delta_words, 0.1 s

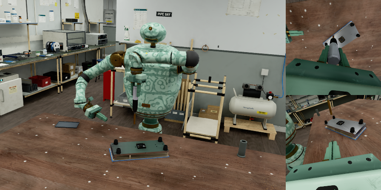R -204 634 1539, 84 34 -41, -44 1 -90, 2. L -19 427 1437, 1 100 0, 79 -1 -61, 29. Base. Camera 1515, 2 29 96, 100 -5 0

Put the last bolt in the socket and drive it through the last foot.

R right 41 near 29 tipnear 5 tipright 9 close 2 L left 39 up 15 away 23 cw 9 close 10 B500500500
